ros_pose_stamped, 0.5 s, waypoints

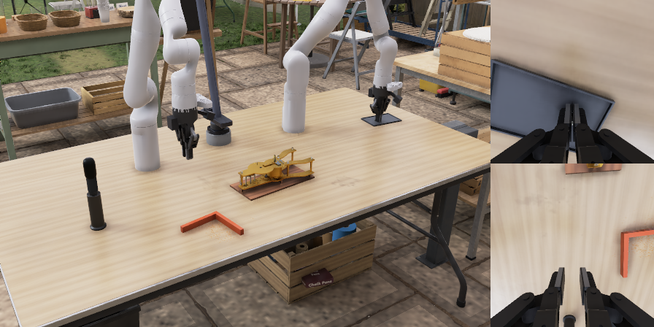R 372 -311 180, 0 0 -100, 100 1 0, 19. L 195 683 28, 0 0 -100, 23 -97 0, 2. Camera 1775 -953 876, -77 47 -44, 52 85 -1
right_pose: {position: {x: 0.3719, y: -0.3110, z: 0.1801}, orientation: {x: -0.704, y: -0.710, z: 0.000, w: 0.000}}
right_gripper: {position: 0.0193}
left_pose: {position: {x: 0.1948, y: 0.6831, z: 0.0281}, orientation: {x: 0.993, y: 0.115, z: 0.001, w: 0.001}}
left_gripper: {position: 0.0017}

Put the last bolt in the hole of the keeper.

right_pose: {position: {x: 0.3624, y: -0.2446, z: 0.1856}, orientation: {x: -0.564, y: -0.826, z: 0.015, w: -0.020}}
right_gripper: {position: 0.0134}
left_pose: {position: {x: 0.2013, y: 0.6553, z: 0.0557}, orientation: {x: 0.987, y: 0.158, z: -0.033, w: 0.006}}
left_gripper: {position: 0.0000}
